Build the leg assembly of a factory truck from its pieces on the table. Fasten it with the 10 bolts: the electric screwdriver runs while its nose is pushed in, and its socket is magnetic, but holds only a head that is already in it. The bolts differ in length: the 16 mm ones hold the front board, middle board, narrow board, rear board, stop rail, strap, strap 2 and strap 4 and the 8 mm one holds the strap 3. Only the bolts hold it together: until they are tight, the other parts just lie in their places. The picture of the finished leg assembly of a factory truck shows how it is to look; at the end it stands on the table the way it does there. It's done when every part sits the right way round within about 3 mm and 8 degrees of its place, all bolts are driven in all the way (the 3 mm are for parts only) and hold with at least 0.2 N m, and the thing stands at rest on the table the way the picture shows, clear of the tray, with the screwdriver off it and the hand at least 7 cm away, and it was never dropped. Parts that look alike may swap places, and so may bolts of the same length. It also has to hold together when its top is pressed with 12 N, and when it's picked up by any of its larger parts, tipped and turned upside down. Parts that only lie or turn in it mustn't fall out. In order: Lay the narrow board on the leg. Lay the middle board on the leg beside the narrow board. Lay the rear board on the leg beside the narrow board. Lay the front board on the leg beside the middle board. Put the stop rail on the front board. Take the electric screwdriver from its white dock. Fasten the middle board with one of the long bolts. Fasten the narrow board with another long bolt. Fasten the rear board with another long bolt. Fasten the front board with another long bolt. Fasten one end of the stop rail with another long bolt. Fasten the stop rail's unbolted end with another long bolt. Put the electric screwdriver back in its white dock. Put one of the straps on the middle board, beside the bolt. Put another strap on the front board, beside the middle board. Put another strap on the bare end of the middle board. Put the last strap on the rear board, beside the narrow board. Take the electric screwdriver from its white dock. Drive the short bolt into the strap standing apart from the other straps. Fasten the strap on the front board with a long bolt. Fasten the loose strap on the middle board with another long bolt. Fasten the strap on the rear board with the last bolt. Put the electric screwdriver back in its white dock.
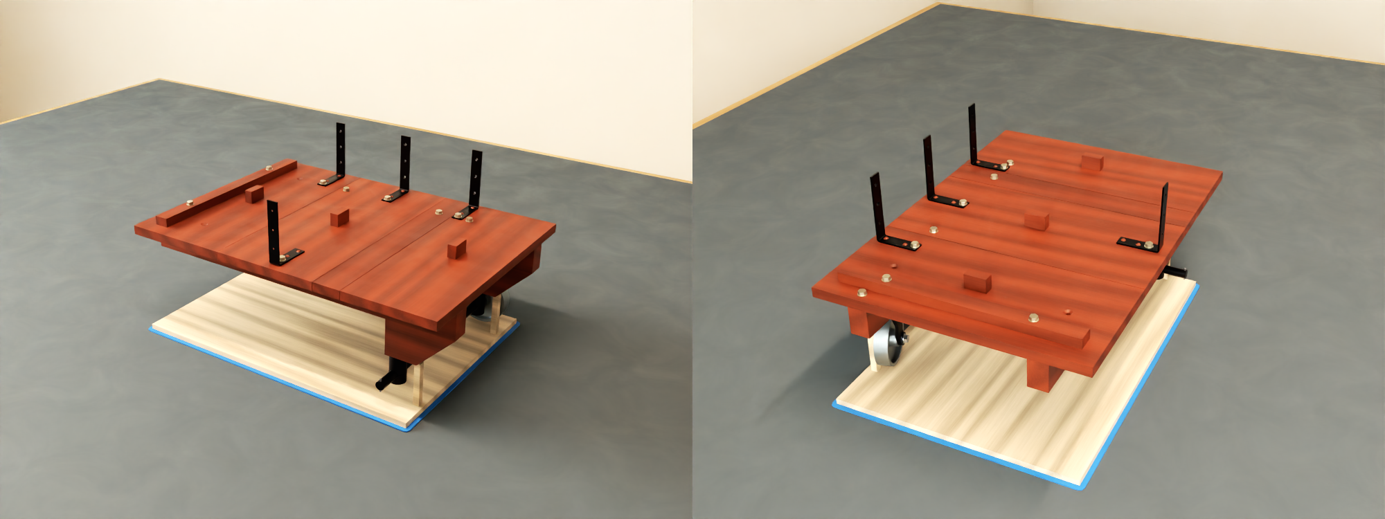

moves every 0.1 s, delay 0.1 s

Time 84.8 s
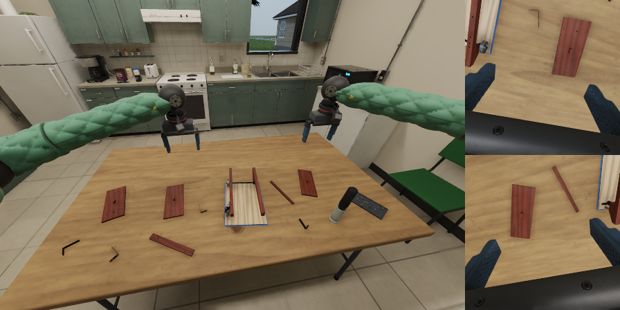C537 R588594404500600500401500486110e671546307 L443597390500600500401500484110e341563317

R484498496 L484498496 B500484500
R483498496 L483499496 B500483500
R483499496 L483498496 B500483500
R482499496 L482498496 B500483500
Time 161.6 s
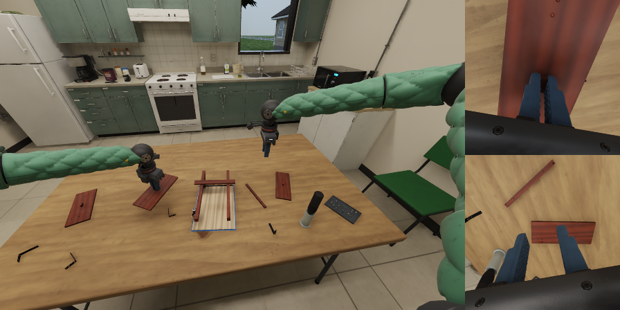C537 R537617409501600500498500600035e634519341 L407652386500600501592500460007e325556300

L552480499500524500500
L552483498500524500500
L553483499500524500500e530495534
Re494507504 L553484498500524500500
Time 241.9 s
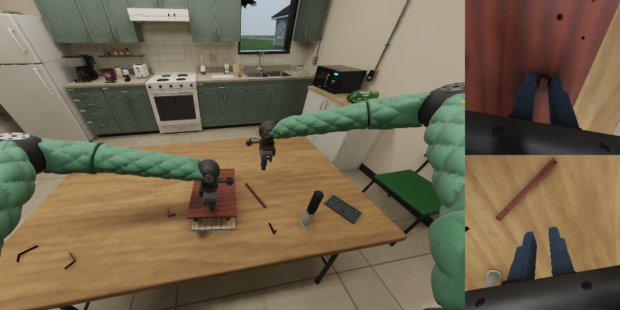C537 R536641409500600500509500600017e633535345 L472655361500600500503500400017e357560331

R493520489500525500500e488510510 L498478498e499489500
R492523488500529500505 L495472498
R490525487500532500500 L484466498
R490525487500533499507 L471464496
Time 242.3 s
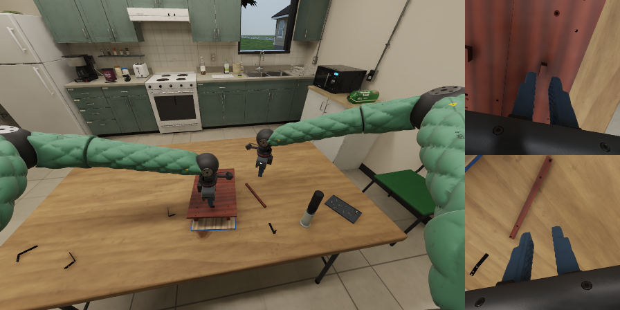C537 R532651404500600500547500588024e631538348 L470644361500600501503501400017e353553328

R490526488500533499500e484514512 L460465494
R491525490500532500508 L453470493e464484468
R493523492500528500500 L450475492
R495519494501523500506 L450478493
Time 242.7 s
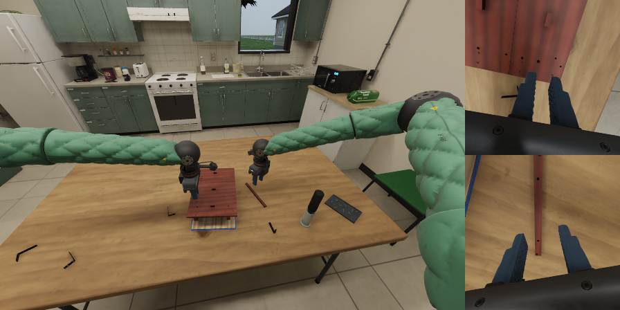C537 R529661401500600500580500559039e627542351 L452632359500600501503501400017e338546315

R498519495500515500500 L448483493e465494461
R499514498500507500500e492514506 L448484494
R500508499 L447487493e469497458
R501505498500501500500 L446493492
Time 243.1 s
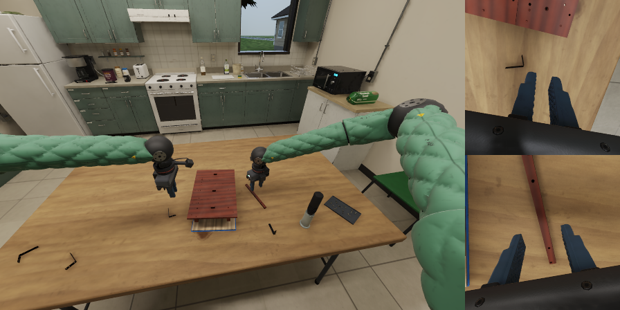C537 R529669400501600500588500547045e625547353 L430626356500600500503500400017e323544296

L448496494
L450507493e479507463
L463518495
L478526497
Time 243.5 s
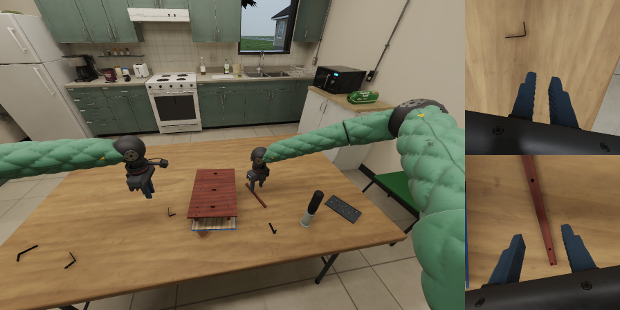C537 R529667400500600500588500547045e626546353 L411627355500600501503501400017e313544280

L492524499
L499519499
L502509499
hold
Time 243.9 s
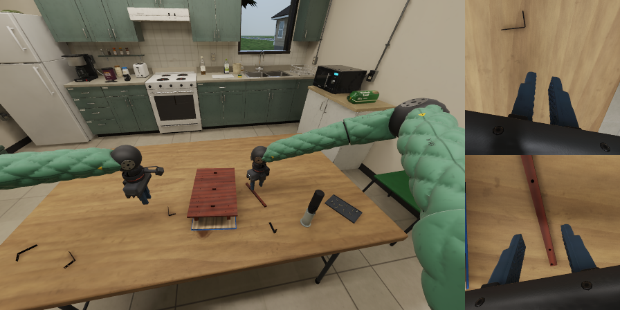C537 R529667400500600500588500547045e626546352 L408636354500600500503500400017e313548279

hold
hold
hold
hold
L501499500
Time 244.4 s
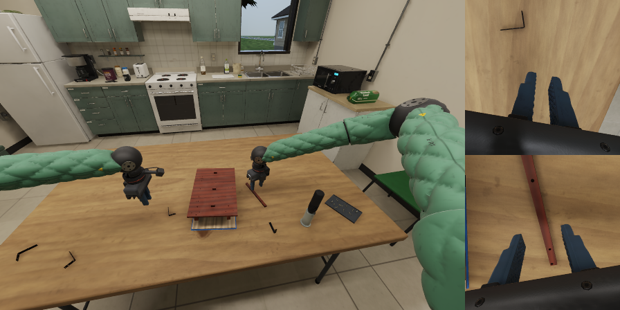C537 R529667400500600500588500547045e626546353 L408636354500600500503500400017e313548279

hold
hold
hold
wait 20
R500502499500500500495
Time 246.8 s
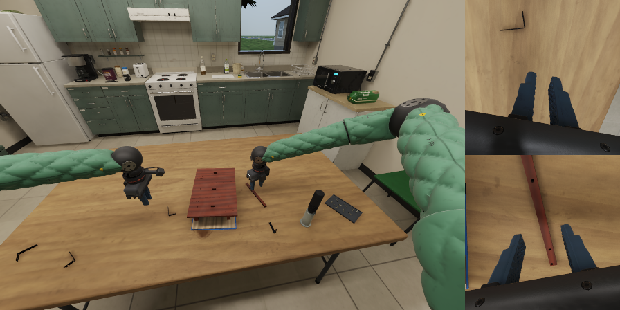C537 R529667400500600500588500547045e626546353 L408636355500600500503500400017e313548279

R500507499
R500514499500500500494
R501520499
R500523499501500500496e493524505
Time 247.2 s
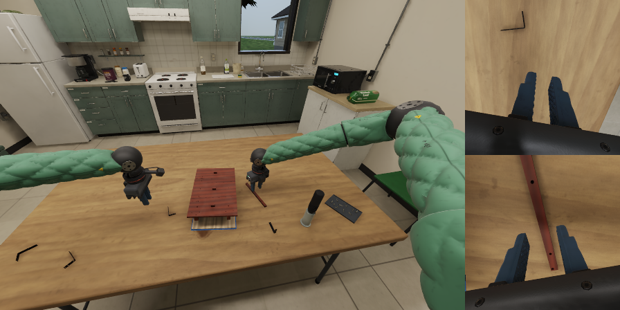C537 R529673400501600499588500547035e625549354 L408636355500600500503500400017e313548279

R500521499
R501517499
R500511500
R501508499
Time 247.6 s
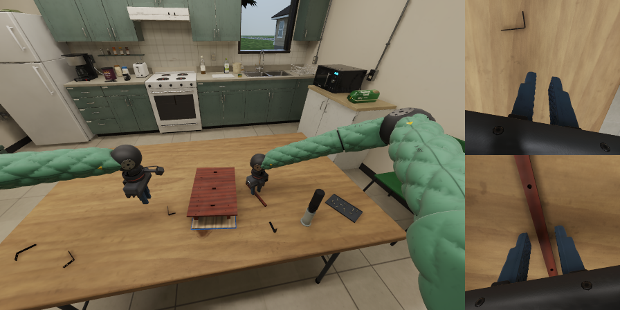C537 R529680400501600500588499547031e624554354 L408635355500600500503500400017e313548279

hold
R501499499500500500503
R500499499500500500469
hold
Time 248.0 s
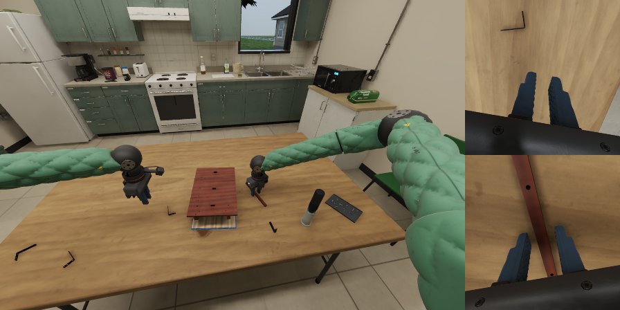C537 R529681400501600500588499547032e624555354 L408635355500600500503500400017e313548279

hold
hold
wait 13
R501497499 L501498499500500499500
R500492499 L506496501500500496500
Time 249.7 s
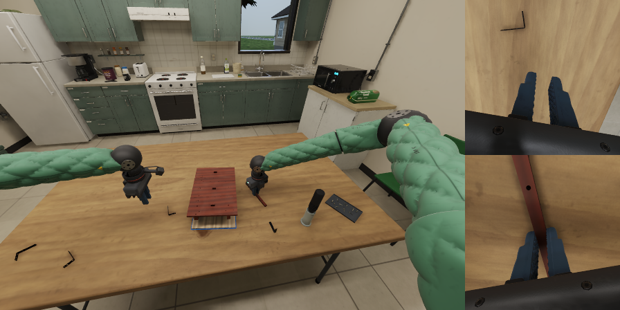C537 R529681400501600500588499547012e624555354 L409635355500600500503500400017e313548279

R500486499500500501500 L512492504501500492504
R499481499499503503500 L521486508503501486500
R498477498498507506500 L530480512504501479506
R494472495497513511500 L539474516505501473500
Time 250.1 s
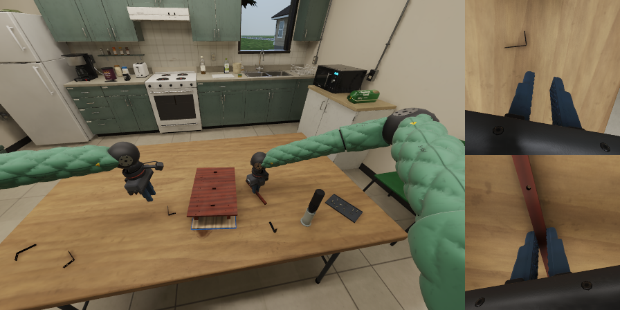C537 R528674400497600499590504543012e627553352 L416630358519598503502503400023e312550276

R489467493495518516500e522501485 L546471518506500469505e500514500
R486464492493521519500 L548469519506500467500
R483460491491523520500 L550467519506501466505
R482461490489522520500 L548467519506501466500
